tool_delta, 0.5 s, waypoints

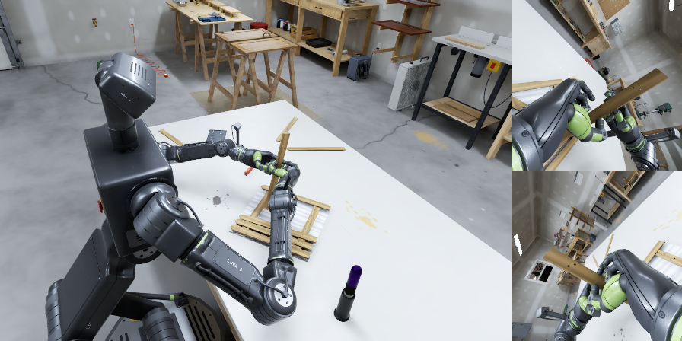R 104 664 967, -47 -5 88, 86 21 47, 11, tips 17 29 106, 18 65 107, 6 45 63, -10 43 56, -22 42 51. L 96 695 968, 47 -3 -88, -86 -21 -46, 24, tips 16 -20 107, 16 -75 107, 6 -43 74, -10 -40 66, -21 -39 59. Base. Camera 942, 2 59 81, 100 -4 0

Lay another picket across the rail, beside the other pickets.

R500500500500500500489t500507496i501492496m500500500r500500500l500500500 L500500522498504501499t500500500i500500500m500500500r500500500l500500500 B500500500
